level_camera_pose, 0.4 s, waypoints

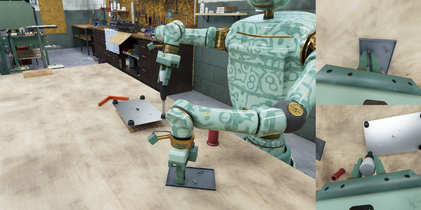R 16 280 967, -24 96 -13, -48 0 88, 31. L 61 476 584, 0 100 0, 35 0 94, 9. Base. Camera 1251, -1 37 93, 100 2 0
R504570492476596487452500588031 L515619396500600500535500594009 B500500500

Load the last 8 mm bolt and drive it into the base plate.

R504571492477596487452500588000 L515619396500600500535500594000
